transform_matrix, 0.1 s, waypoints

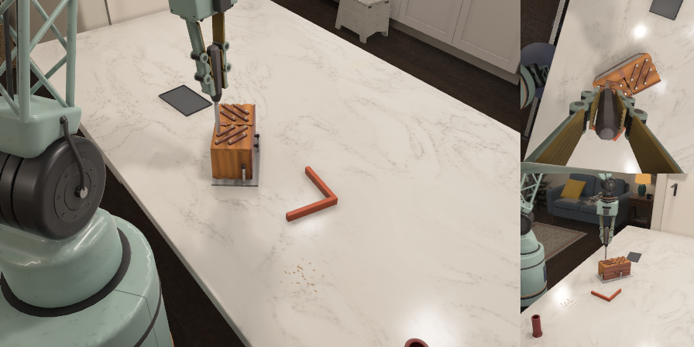R 532 -71 257, -1 -6 -100, 91 -41 1, 28. Base. Camera -384 -426 822, 73 20 -65, 26 -97 0
matrix: 0.406 0.914 -0.014 0.532 0.912 -0.406 -0.063 -0.071 -0.063 0.012 -0.998 0.257; gripper: 0.028
base: 0.000 0.000 0.000

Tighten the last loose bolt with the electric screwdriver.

matrix: -0.178 0.984 0.026 0.530 0.982 0.179 -0.059 -0.070 -0.063 0.015 -0.998 0.256; gripper: 0.000
